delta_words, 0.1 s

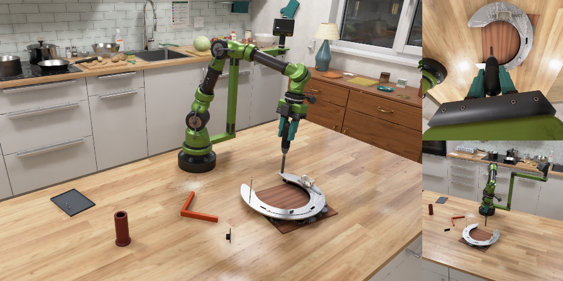R 284 495 1131, -11 99 -10, 66 0 -75, 30. Camera 747, 1 42 91, 100 -3 0

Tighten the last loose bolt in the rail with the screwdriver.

R left 43 near 18 ccw 2 close 30
